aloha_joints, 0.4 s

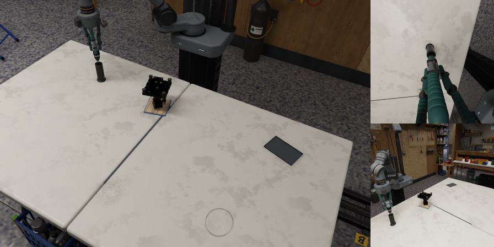R joints 45 -5 25 89 -21 80 -11, 461 -348 196, 0 3 -100, -78 -62 -1, 32. Torso joints 691. Base. Camera 1547 648 1098, -65 -29 -71, -44 90 4
[0.791, -0.092, 0.437, 1.551, -0.371, 1.389, -0.200, 0.25, 0.691, 0.000, 0.000, 0.000]

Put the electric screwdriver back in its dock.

[0.787, -0.085, 0.460, 1.620, -0.329, 1.273, -0.164, 0.00, 0.691, 0.000, 0.000, 0.000]
